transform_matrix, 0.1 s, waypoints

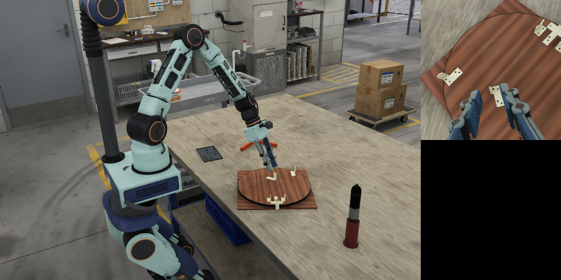R 519 -48 843, 21 -38 -90, -87 -49 0, 32. Base. Camera -314 -1274 1635, 38 83 -41, 90 -44 -6
matrix: 0.445 -0.872 0.206 0.519 -0.787 -0.490 -0.375 -0.048 0.428 0.005 -0.904 0.843; gripper: 0.032
base: 0.000 0.000 0.000

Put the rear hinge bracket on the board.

matrix: 0.490 -0.871 0.027 0.529 -0.870 -0.491 -0.053 -0.064 0.060 0.003 -0.998 0.859
